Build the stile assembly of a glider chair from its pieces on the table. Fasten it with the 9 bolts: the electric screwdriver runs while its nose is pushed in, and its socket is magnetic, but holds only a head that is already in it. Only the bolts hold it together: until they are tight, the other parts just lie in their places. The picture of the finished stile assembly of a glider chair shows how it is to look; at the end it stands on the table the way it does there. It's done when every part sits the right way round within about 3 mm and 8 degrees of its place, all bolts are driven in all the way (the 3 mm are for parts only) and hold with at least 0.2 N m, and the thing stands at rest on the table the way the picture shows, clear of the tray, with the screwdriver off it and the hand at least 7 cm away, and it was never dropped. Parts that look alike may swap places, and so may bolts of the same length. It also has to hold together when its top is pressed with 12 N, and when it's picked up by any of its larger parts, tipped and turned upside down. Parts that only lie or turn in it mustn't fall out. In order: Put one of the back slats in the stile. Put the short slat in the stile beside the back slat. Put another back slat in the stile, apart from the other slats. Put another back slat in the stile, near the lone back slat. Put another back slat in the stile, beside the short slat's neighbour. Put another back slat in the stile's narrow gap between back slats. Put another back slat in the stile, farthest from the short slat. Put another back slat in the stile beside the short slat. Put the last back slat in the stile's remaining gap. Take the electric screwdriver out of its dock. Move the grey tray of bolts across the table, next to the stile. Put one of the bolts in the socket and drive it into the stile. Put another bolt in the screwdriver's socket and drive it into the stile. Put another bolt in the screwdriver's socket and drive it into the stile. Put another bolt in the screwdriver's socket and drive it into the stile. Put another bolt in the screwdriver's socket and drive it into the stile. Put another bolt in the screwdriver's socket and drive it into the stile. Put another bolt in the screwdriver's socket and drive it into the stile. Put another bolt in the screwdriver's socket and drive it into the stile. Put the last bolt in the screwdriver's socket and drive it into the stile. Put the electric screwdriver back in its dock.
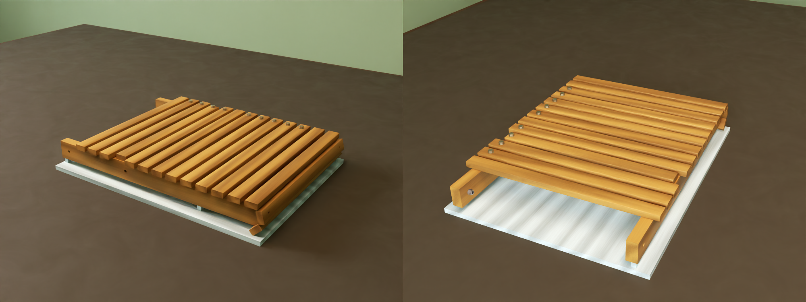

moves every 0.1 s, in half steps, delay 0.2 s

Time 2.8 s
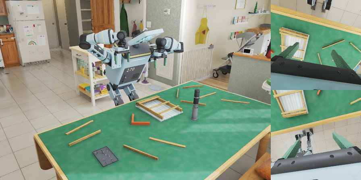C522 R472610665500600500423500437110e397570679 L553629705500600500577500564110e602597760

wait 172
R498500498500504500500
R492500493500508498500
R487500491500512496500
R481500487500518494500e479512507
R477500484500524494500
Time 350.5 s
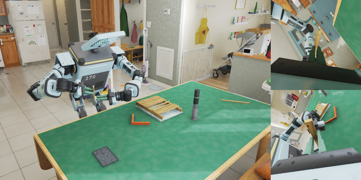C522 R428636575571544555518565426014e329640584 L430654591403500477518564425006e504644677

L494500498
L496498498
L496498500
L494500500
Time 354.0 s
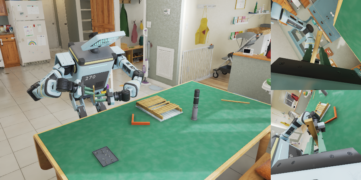C522 R428636575571544555518565426014e329640584 L427654591403500477518564425025e503644676

hold
L494500500
hold
hold
L500500500
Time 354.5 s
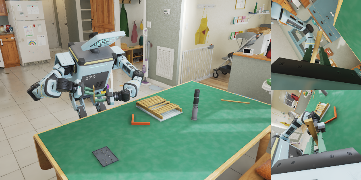C522 R428636575571544555518565426014e329640584 L426654591403500477518564425025e503644676

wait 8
L500500500500500500475
hold
hold
hold
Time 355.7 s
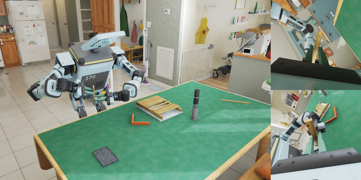C522 R428636575571544555518565426014e329640584 L426654590403500477518564425015e503644676

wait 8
R500500500500500500522
hold
hold
hold
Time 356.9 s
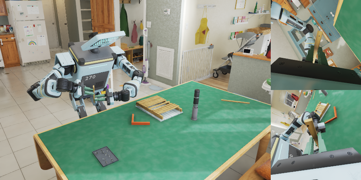C522 R428636575571544555518565426030e329640584 L426654591403500477518564425014e503644676

hold
R492500497 L502500500
R482500497 L506500500
R466500494 L520502503494500496500
R453502491496500502503 L537504509487500491500
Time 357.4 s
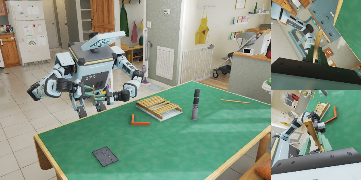C522 R427636575571544555518565426036e328640585 L426654591403500477518564425014e503644676

R444510494486496503500 L557508516473502480500
R444520502475490506506 L572512523458504469500
R451536508459484511500 L578514528445508460500
R461550515445478516507 L584516528435512453500
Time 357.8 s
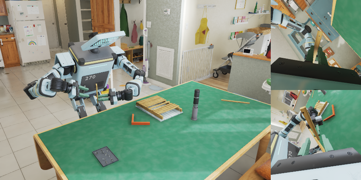C522 R418637574570547554518561423039e321638587 L433655592403505477522554419014e507642679

R466556520438472522500 L584516526432518449500
R468558520438466526505 L584518526432524447500
R468554520442464526500 L582516526434528449500
R471548518448466524500 L586516524436532449500
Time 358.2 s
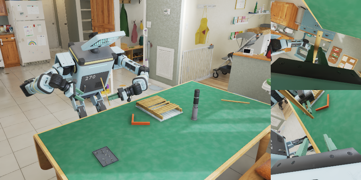C522 R408648577553576538528527408057e315633589 L453659599407531478522497403014e518635688

R477538514460472519500 L588516526438538449500
R483526511475482514500 L586516526440542449500
R490514505487490509500 L586516528444548450500
R496504502496496504505 L586516530447552450500
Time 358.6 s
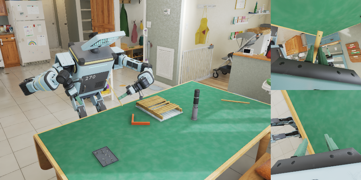C522 R403657580534592521546503411057e314632589 L470662604417552480493454412014e522631692

L588514528449556452500
L588516528453558452500
L590516529457562453500
L590516527463566453500e511476515
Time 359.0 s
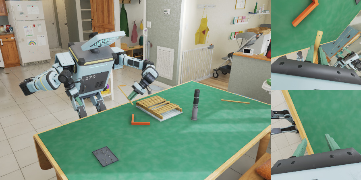C522 R402659581530594516550499413062e314632589 L491666612436575484438437454014e527625698

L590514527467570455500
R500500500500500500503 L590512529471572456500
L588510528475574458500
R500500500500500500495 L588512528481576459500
